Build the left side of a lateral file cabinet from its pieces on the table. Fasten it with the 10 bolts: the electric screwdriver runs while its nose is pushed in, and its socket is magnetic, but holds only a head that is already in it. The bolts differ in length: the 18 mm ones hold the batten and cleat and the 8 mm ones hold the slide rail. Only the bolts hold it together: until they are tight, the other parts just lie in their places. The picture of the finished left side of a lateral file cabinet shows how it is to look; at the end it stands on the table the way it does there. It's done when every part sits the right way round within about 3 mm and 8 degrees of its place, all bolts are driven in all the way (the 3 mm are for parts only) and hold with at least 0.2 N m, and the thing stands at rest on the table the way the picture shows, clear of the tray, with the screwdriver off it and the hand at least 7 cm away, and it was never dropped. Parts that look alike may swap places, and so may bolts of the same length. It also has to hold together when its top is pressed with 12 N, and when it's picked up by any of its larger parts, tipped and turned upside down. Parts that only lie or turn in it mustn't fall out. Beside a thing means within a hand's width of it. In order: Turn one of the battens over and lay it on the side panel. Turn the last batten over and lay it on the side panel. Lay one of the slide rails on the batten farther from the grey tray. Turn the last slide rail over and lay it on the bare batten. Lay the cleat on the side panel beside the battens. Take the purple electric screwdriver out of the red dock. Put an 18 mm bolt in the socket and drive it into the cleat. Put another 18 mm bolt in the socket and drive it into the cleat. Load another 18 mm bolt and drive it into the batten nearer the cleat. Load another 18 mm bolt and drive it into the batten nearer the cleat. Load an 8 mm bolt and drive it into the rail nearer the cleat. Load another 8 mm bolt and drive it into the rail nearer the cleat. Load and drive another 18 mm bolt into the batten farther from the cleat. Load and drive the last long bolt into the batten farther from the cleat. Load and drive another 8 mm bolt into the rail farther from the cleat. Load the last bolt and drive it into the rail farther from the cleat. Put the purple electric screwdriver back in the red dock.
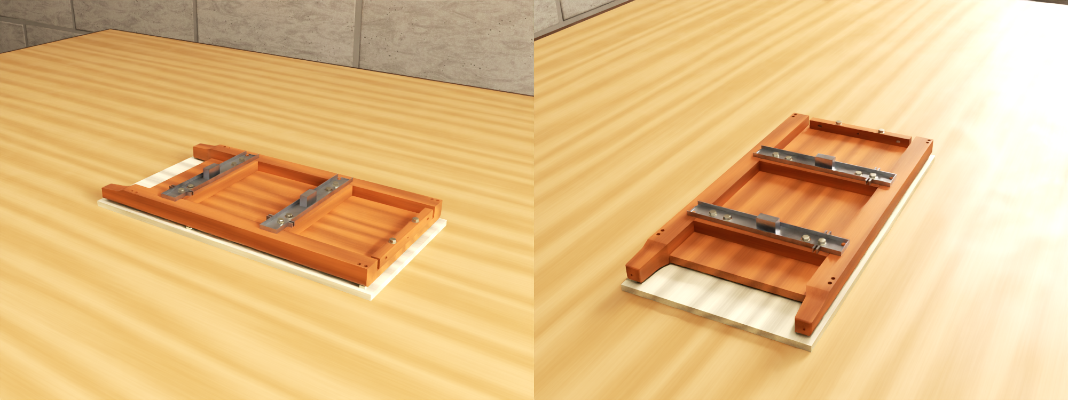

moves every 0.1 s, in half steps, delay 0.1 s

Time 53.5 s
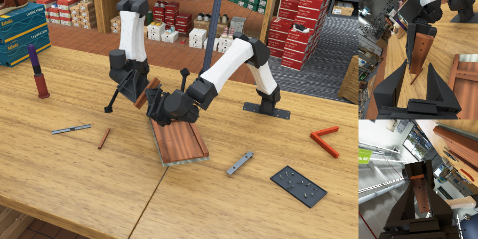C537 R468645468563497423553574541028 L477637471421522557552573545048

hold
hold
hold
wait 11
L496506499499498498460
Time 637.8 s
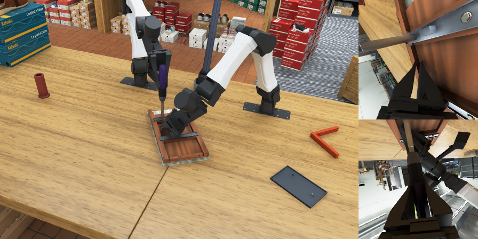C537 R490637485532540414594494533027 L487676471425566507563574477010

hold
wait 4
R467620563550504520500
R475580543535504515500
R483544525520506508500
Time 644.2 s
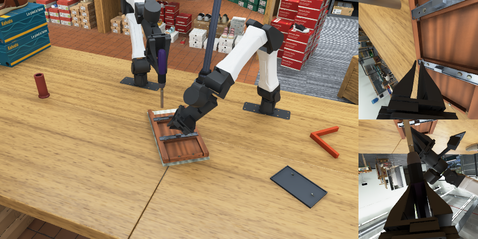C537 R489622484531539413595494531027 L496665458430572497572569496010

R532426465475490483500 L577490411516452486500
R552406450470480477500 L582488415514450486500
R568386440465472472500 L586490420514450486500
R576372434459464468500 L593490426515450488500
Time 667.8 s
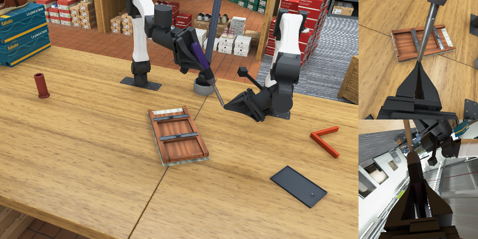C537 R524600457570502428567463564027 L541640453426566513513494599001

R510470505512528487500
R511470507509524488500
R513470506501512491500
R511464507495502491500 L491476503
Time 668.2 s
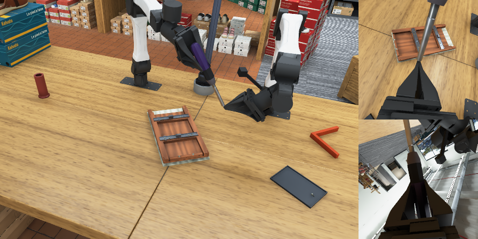C537 R524601456553509416577454544027 L541640453426566513513494599000

R503444503486500490500 L496484501498502507500
R498426501481502488500 L501494502499500503500
R496410501476502485500 L503500503502500499500
R499400503471502483500 L505506502503500497500
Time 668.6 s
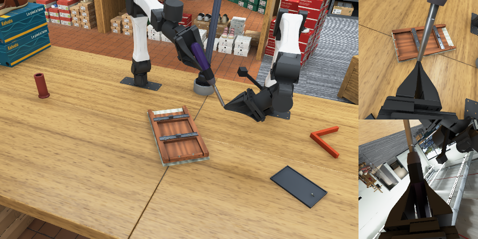C537 R523600456552509415578454542027 L541640453426566513513495599001

R499398503 L505508502
L503508503
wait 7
R497404503473502484500 L503506503501500497500
R501422504478502487500 L499498503501502502500
R501434502481500490500 L499492503501502504514
R501434502481500490500 L499490503501500504513
L498490501499500503500
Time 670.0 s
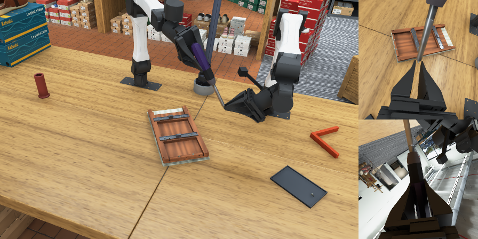C537 R524601456552510415578454542027 L541640454426566514514494599015

hold
hold
hold
hold
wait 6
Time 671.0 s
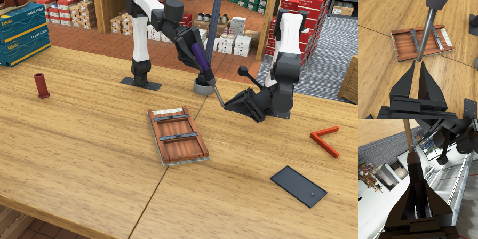C537 R524601456552510415578454542027 L541639454426566514513494599014

hold
hold
hold
hold
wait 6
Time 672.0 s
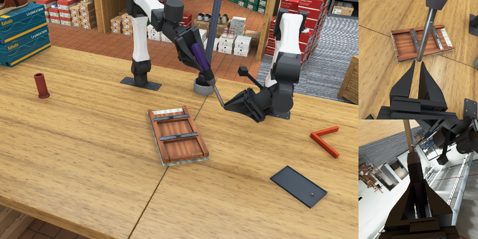C537 R524601456552510415578454542027 L541639454426566514513494599014

hold
hold
hold
hold
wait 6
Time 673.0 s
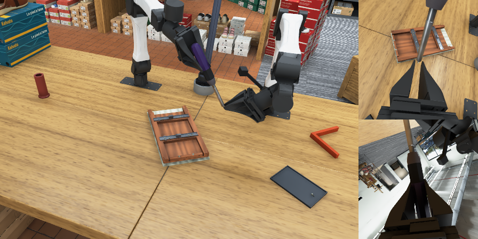C537 R524601456552510415578454542027 L541639454426565514513494599014

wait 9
L508488499
L528472496
R497438510480500492500 L526470495490512501500
R490456527482498504500 L494486500468536505500
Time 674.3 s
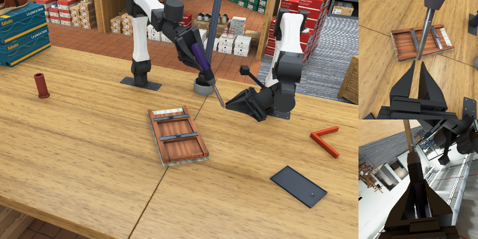C537 R524601456552510415578454542027 L543638453426566514513495599014

R479480548485496516500 L455512512450556509500
R472500565486494526500 L435532521441564513500
R467512573485492531500 L423540528438568516500
R465514574485490531500 L416544532438568518500
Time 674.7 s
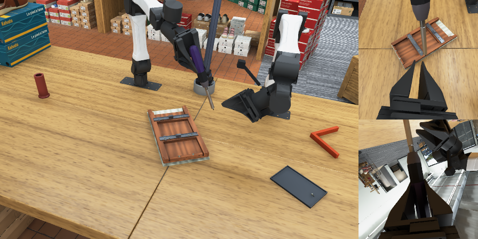C537 R520608465552520417583467544027 L537638456427566518544524587014

R467512567485490529500 L414548539437568518500
R473506554485492522500 L414550544437568520500
R483498540484492514500 L416552549439568524500
R494490525482496504500 L419554552441568525500
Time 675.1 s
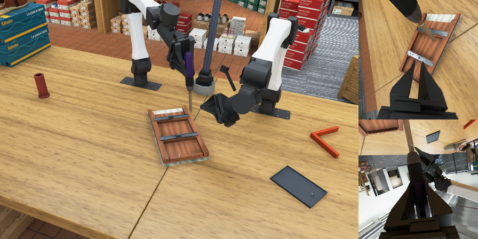C537 R513622480551536422586488550027 L521647463428565524568561540014

R503484514482498496500 L421554554442566527500
R507478508 L425552557446564528500
R510470503 L434548553454554525503
L448546540465540521500
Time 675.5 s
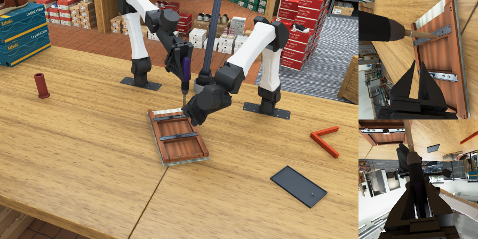C537 R511629486550539423585494552027 L505657474428562533559579481014

R509450490 L466548525478524514493
L485556512
L498558505497504499500
L501550502
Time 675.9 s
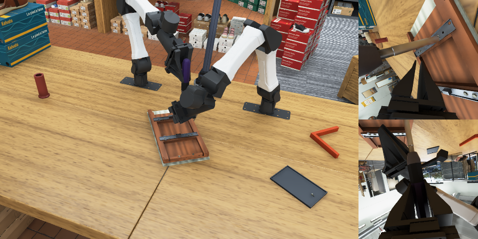C537 R511631487550540423585494552027 L498666480428559536544579458010

L502536499
hold
L502510499499500498503
hold
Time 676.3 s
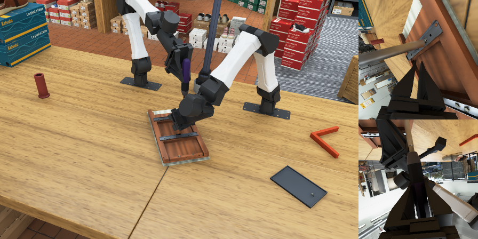C537 R512631487550540423585494552027 L498672480429560537544579457010

L502508499499500498496
hold
hold
hold
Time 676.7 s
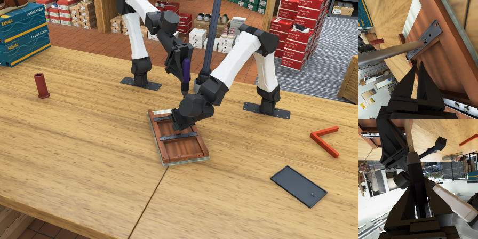C537 R512631487550540423585494552027 L498672480429560537544579457009

hold
hold
hold
hold
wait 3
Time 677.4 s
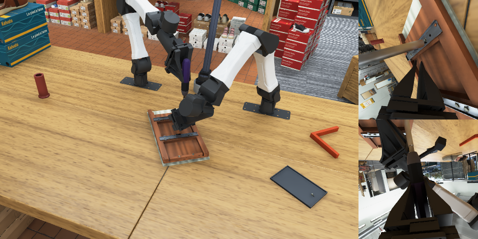C537 R512631487550540423585494552027 L498672480429560537544579457009

hold
hold
hold
hold
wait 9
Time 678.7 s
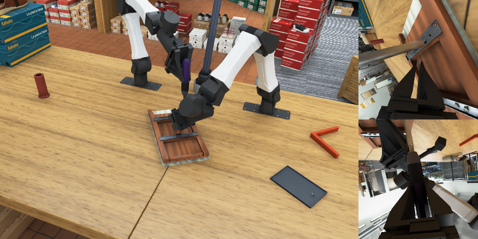C537 R512631487550540423585494552027 L498672480429560537544579457009

hold
hold
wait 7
R510448488
R511450490
